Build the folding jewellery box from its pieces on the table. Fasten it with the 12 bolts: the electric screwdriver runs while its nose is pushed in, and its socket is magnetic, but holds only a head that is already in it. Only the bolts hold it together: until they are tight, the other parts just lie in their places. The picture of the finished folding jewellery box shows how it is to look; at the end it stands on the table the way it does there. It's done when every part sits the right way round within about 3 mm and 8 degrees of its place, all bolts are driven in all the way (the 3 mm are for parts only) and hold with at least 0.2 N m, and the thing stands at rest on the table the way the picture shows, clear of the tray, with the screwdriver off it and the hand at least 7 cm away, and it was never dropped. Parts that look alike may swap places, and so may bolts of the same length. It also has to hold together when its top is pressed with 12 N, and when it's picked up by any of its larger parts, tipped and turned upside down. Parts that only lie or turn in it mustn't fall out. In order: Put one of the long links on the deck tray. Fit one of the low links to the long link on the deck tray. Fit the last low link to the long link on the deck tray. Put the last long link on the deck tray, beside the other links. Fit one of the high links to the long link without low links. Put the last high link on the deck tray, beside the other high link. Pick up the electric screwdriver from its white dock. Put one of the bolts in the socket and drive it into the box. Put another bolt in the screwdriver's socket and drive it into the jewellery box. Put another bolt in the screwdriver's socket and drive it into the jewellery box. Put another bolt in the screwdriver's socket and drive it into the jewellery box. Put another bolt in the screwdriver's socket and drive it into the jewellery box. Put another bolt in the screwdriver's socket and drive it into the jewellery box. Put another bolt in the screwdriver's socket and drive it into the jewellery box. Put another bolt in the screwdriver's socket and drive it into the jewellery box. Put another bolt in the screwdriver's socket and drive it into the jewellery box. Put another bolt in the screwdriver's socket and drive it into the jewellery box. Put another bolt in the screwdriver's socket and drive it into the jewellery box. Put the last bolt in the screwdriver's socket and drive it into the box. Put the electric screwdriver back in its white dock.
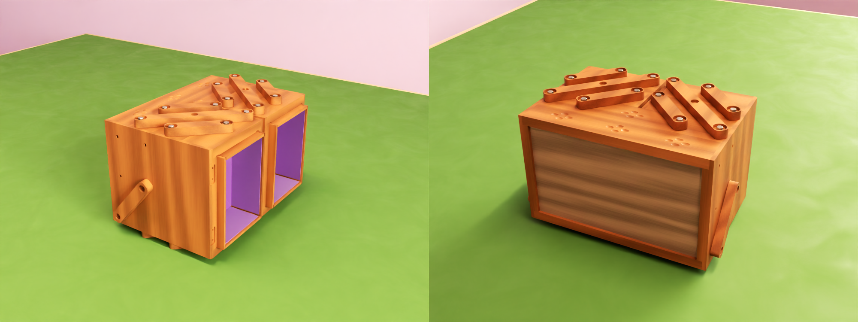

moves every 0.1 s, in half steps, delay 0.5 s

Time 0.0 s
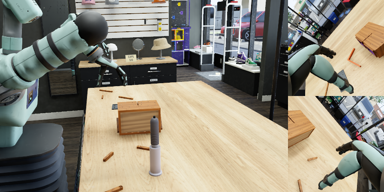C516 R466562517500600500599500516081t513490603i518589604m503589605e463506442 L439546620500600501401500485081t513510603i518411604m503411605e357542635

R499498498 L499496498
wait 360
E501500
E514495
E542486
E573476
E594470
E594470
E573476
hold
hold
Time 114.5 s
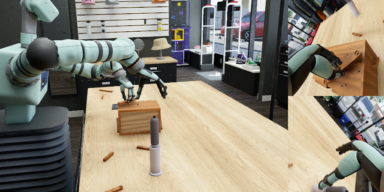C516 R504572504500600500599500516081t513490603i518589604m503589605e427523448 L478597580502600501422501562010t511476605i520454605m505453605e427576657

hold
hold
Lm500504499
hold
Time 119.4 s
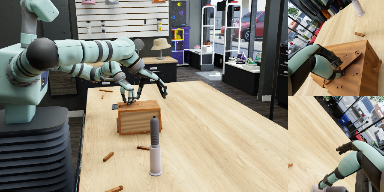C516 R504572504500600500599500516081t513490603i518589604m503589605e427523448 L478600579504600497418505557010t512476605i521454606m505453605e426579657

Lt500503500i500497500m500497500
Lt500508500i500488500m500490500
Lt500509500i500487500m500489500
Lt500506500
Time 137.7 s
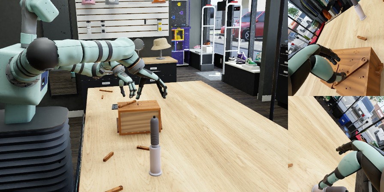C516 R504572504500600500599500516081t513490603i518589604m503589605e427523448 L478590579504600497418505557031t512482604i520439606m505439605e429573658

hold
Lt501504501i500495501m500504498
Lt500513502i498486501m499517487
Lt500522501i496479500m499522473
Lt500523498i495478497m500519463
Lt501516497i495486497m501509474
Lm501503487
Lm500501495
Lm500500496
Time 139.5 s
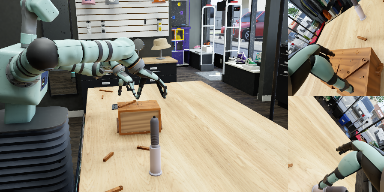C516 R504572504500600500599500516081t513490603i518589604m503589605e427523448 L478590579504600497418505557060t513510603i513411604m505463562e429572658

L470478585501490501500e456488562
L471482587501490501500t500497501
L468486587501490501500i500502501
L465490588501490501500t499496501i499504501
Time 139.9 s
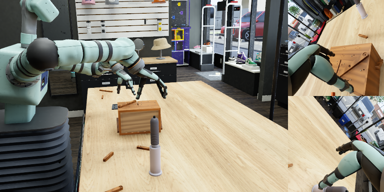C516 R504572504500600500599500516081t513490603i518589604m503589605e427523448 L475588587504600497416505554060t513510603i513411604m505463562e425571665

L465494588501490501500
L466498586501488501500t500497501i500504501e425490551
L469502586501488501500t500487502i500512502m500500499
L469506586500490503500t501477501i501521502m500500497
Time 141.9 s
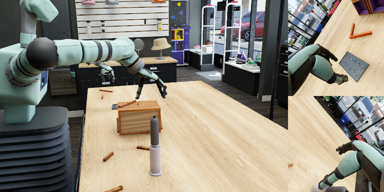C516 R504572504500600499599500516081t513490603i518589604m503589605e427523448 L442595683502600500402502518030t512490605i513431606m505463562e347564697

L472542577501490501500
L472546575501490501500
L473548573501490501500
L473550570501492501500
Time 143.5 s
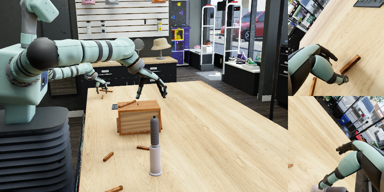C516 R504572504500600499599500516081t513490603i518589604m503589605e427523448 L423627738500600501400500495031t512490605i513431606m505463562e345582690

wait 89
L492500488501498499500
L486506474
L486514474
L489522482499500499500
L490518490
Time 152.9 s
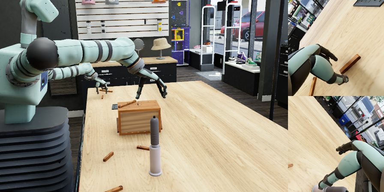C516 R504572504500600499599500516081t513490603i518589604m503589605e427523448 L423627738500600501400500495031t512490605i513431606m505463562e345582690

L487508496
L489498498
L487492496
L486490498
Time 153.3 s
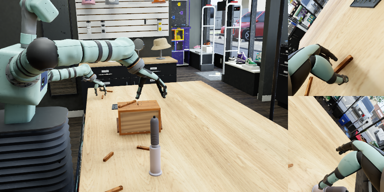C516 R504572504500600499599500516081t513490603i518589604m503589605e427523448 L421631733500600501400501494031t512490605i513431606m505463562e341585687

L487490499
L487490499
L487492499
L489486498500498500500
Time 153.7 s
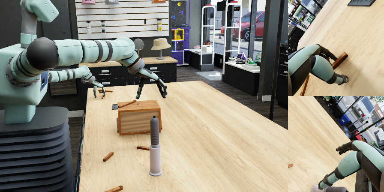C516 R504572504500600499599500516081t513490603i518589604m503589605e427523448 L419632733501600501400501494031t512490605i513431606m505463562e339585686

L491476497
L494478497500490500500
L499486499500476500500t500502500i500499500
L501492499500468500500t500503500i500497500
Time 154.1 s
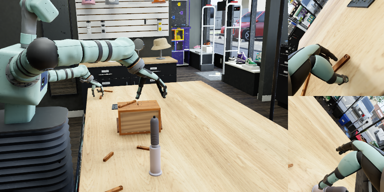C516 R504572504500600499599500516081t513490603i518589604m503589605e427523448 L416631733501600501400501494031t512490605i513431606m505463562e336584686

L501494499500464500500i500498500
L503496497501464499500t500505500i500495500e493506493
L503496497501464499500t500503500i500497500
L503496497500464500500t500506499i500494499
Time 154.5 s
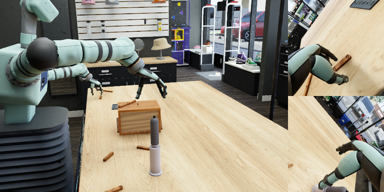C516 R504572504500600499599500516081t513490603i518589604m503589605e427523448 L415627732500600501401500484031t512491605i513431606m505463562e333582686

L501498499500462500500
L503496500500462500500t501507500i500493500
L501496499500464500500t501501500i500499500
L501496499500464500500t500504500i500496500e512522492
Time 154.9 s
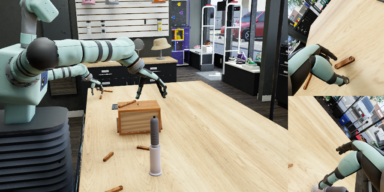C516 R504572504500600499599500516081t513490603i518589604m503589605e427523448 L415627732500600501409501458038t512495605i513426606m505463562e331583685

L501498499500462500500t500502500i500498500
L503498497500462500500t500507499i500493499
L501498499501464501500t500503500i500498500
L501496499500464500500t500505499i500495499
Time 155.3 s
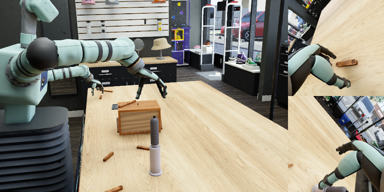C516 R504572504500600499599500516081t513490603i518589604m503589605e427523448 L416627732500600501425500434047t513501605i513420605m505463562e332584684

L500496497500464500500t500504499
L500496497500462500500
L501496499501462499500
L501498499501464501500
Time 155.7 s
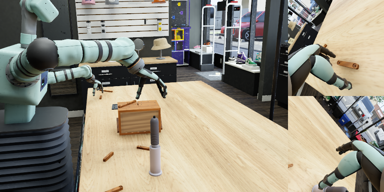C516 R504572504500600499599500516081t513490603i518589604m503589605e427523448 L417627732499600501447500415054t513506604i513415605m505463562e336589683

L503498497501464501500
L504496498500466500500
L503496500500470500500
L501498499500478500500
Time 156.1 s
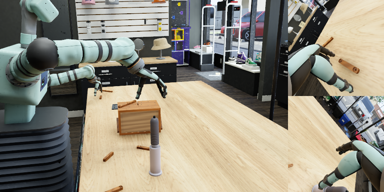C516 R504572504500600499599500516081t513490603i518589604m503589605e427523448 L417627732500600501473501404059t513510603i513412604m505463562e341593682

L503498497500484500500
hold
hold
hold
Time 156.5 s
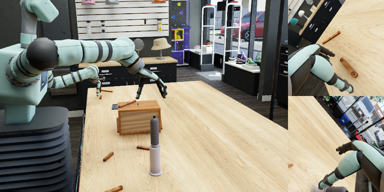C516 R504572504500600499599500516081t513490603i518589604m503589605e427523448 L418627732499600501496501400060t513510603i513412604m505463562e347596681

hold
hold
hold
L499498499500498500500
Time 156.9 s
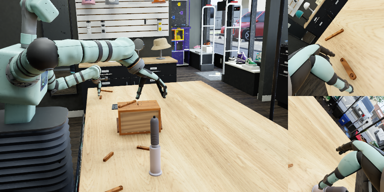C516 R504572504500600499599500516081t513490603i518589604m503589605e427523448 L418627732499600501506501400060t513510603i513412604m505463562e352599680

hold
L499496499500500500500
hold
hold
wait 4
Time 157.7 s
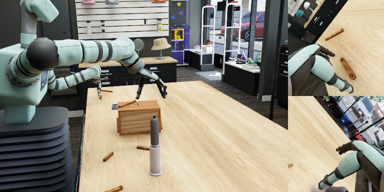C516 R504572504500600499599500516081t513490603i518589604m503589605e427523448 L418627732499600501506501400060t513510603i513412604m505463562e352599680

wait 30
L501500501t500499501i500501501
L506506505
L509512508
L506516505
L501516501
L499512499
L499508499
L499506499
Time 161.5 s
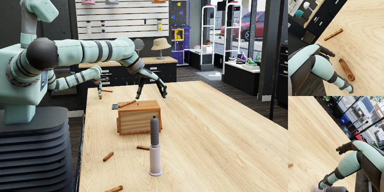C516 R504572504500600499599500516081t513490603i518589604m503589605e427523448 L419628733499600501506501400059t513509604i513413604m505463562e353599680

L499504499
hold
hold
hold
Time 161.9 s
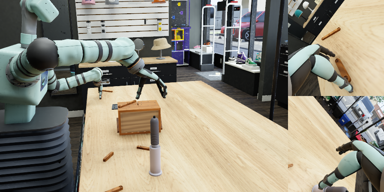C516 R504572504500600499599500516081t513490603i518589604m503589605e427523448 L420632733499600501506501400058t513509604i513413604m505463562e353599680

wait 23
Lt500499501i500504501
Lt500495501i500508501
L497496497499500501500
Lt500494500i500506500
Li500505500
Lt500496500i500505500
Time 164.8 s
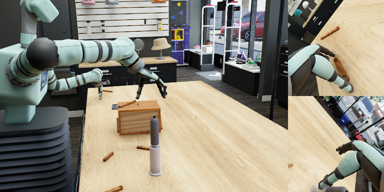C516 R504572504500600499599500516081t513490603i518589604m503589605e427523448 L420633733499600501506501400058t513509604i513413604m505463562e353599679

Lt500498501i500503501
Lt500496501i500503501m500500498
Lt500495501i500505501m500500497
Li500505500
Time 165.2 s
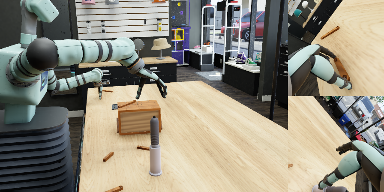C516 R504572504500600499599500516081t513490603i518589604m503589605e427523448 L420633733498600500506500400047t513502605i513422605m505463562e353599679

Lm500500497
hold
hold
hold
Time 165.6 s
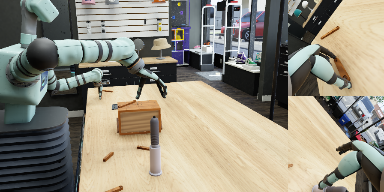C516 R504572504500600499599500516081t513490603i518589604m503589605e427523448 L420633733498600500506500400046t513502605i513423606m505463561e353599679

hold
hold
hold
hold
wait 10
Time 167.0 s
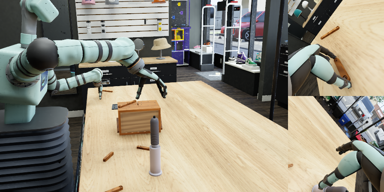C516 R504572504500600499599500516081t513490603i518589604m503589605e427523448 L420633733498600500506500400046t513502605i512424605m505463557e353599679

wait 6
Lt499495500
hold
hold
hold
Lt501496501
hold
Lt501495501
hold
hold
hold
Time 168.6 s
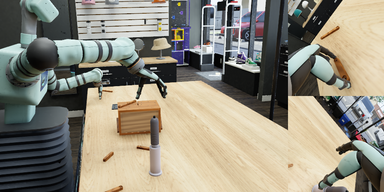C516 R504572504500600499599500516081t513490603i518589604m503589605e427523448 L420633733498600500506500400046t512502604i512423605m505463557e353599679

L497488500
L497470500
L499448499499504499500
L499424499500510500500e502482515
L497408500500514500500
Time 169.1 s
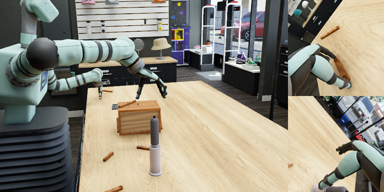C516 R504572504500600499599500516081t513490603i518589604m503589605e427523448 L420633733498600500506500400046t512502605i512424605m505463557e353599679

L499404501500516500500
L499404501500516500500
L497406500500516500500e511468527
L496410502500516500500
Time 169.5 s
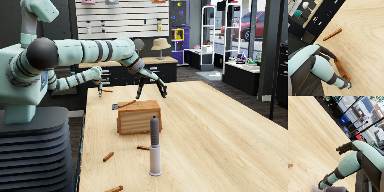C516 R504572504500600499599500516081t513490603i518589604m503589605e427523448 L420625733499600500504500400046t513502605i512424605m505463557e354597681

L499418501500514500500
L500432500500512500500
L499450499499508501500
L499468499500504500500
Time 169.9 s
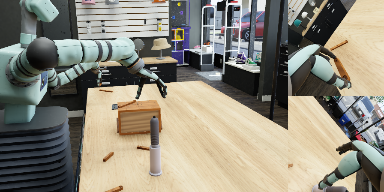C516 R504572504500600499599500516081t513490603i518589604m503589605e427523448 L420604733499600500492500400046t513502605i512424605m505463557e355592686

L499484499500502500500
hold
hold
hold
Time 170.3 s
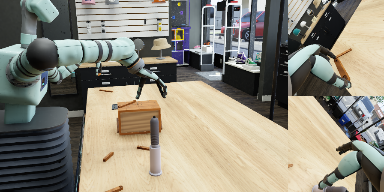C516 R504572504500600499599500516081t513490603i518589604m503589605e427523448 L420589734499600500482500402046t513502605i512424605m505463557e357585690

hold
hold
R499494499
R497484500
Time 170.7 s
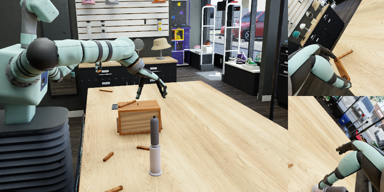C516 R504572504500600499599500516081t513490603i518589604m503589605e427523448 L420586734498600500480500402046t513502605i512424605m505463557e357584691

R496474502
R496466499
R496464499
R497470500
R499480499
R499488499
hold
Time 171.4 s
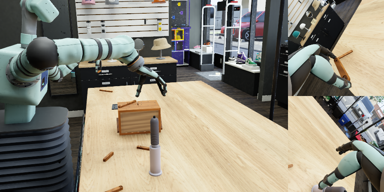C516 R504569504500600499599500516081t513490603i518589604m503589605e427522448 L420586734498600500480500402046t513502605i512424605m505463557e357584691

hold
hold
hold
hold
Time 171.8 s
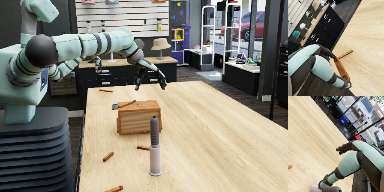C516 R503563504500600499599500516081t513490603i518589604m503589605e427521449 L420586734498600500480500402046t513502605i512424605m505463557e357584691

hold
B500495500
B500486500
B500477500
B500468500
B500459500
B500451500
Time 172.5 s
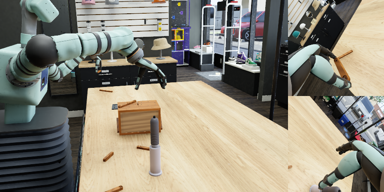C516 R503563504500600499599500516081t513490603i518589604m503589605e427521448 L420586734498600500480500402046t513502605i512424605m505463557e357584690

B500445500
B499440500
B499437500
B500434500
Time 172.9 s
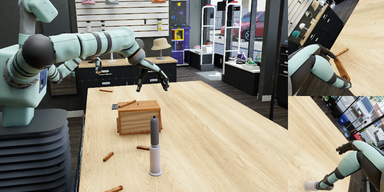C516 R506563490500600499599500516081t513490603i518589604m503589605e429521434 L422586720498600500480500402046t513502605i512424605m505463557e359584677

B500433499
B500433499
B500435500
B500438500
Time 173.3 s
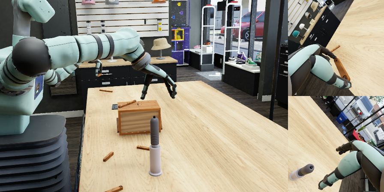C516 R510563465500600499599500516081t513490603i518589604m503589605e433521408 L426586694498600500480500402046t513502605i512424605m505463557e363584651

B499443500
B499449500
B500456500
B500464500
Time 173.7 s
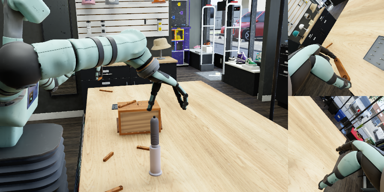C516 R515563435500600500599500516081t513490603i518589604m503589605e438521379 L431586664498600500480500402046t513502605i512424605m505463557e369584622

B500473500
B500483500
B500492500
hold
